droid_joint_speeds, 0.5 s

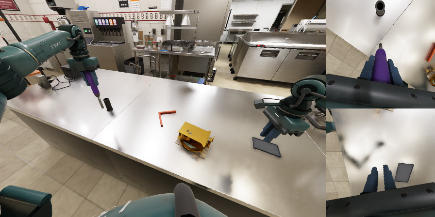R joints 74 65 -65 104 -94 102 -53, 440 -340 180, 0 0 -100, 100 0 0, 14. L joints 108 43 -99 42 -84 102 13, 572 453 284, -1 1 -100, 24 -97 -1, 30. Torso joints 345. Base. Head 9 38. Camera 115 14 525, 78 12 -62, 16 -99 0

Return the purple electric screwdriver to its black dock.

[0.00, -0.01, 0.00, -0.01, 0.00, 0.00, 0.00, 0.87, -0.01, -0.01, 0.00, -0.02, 0.00, 0.00, -0.01, 0.87, 0.000, 0.005, 0.031, -0.034, 0.00, 0.00]
